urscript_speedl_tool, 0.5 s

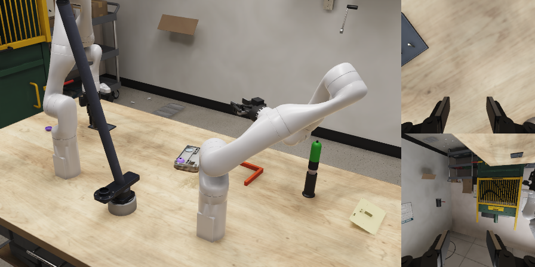R 174 646 1564, -55 0 84, -84 0 -55, 52. L -456 809 1708, -1 100 -6, 47 -5 -88, 52. Camera 917, 1 45 89, 100 -2 0

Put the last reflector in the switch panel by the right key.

speedl(in_tool([0.000, 0.000, 0.000, 0.00, 0.00, 0.00]), a=5) # right
rq_move(100) # right
speedl(in_tool([-0.134, -0.192, 0.008, 0.03, 0.04, -0.45]), a=5) # left
rq_move(100) # left
